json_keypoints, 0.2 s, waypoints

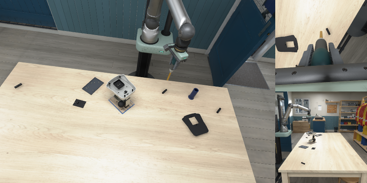R 539 127 1136, 0 0 -100, -89 -45 0, 34. Base. Camera 1214 -102 1788, -57 4 -82, -7 99 9
{"arm": {"points": [538.0, 127.3, 1255.7, 562.8, 139.2, 1135.8, 514.5, 114.7, 1135.7]}, "base": [0.0, 0.0, 0.000]}

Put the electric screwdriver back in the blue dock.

{"arm": {"points": [527.8, 177.5, 1247.7, 548.7, 186.1, 1127.8, 508.1, 168.1, 1127.7]}, "base": [0.0, -0.1, 0.000]}
